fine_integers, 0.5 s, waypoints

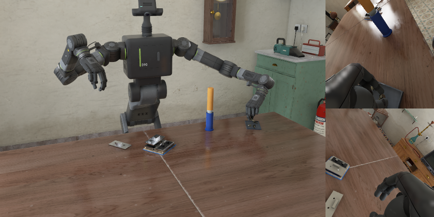R 501 -366 313, 0 0 -100, 85 52 1, 30, tips 15 24 124, 24 69 125, 7 69 125, -10 40 66, -21 39 60. L 465 474 37, 0 0 -100, -38 92 0, 1, tips 15 -35 125, 16 -59 126, 7 -44 71, -10 -40 63, -22 -40 57. Base. Camera 1864 -495 671, -90 29 -33, 31 95 -2
50137,-36591,31250,15340,27391,76,2966,1508,2445,12404,2359,6894,12514,671,6929,12536,-989,4018,6625,-2146,3876,5954,46493,47395,3680,6144,-30786,-35,140,1514,-3502,12457,1562,-5888,12576,662,-4396,7060,-968,-4012,6280,-2158,-3961,5663,0,0,0

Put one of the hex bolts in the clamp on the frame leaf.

50122,-36612,31246,15336,27386,85,2929,1519,2442,12401,2356,6898,12512,668,6933,12533,-993,3997,6547,-2129,3869,5952,46735,45497,13891,7655,-30478,9,14,1559,-3880,12362,1551,-5626,12502,659,-4389,7040,-974,-4021,6271,-2143,-3960,5650,0,-7,-2
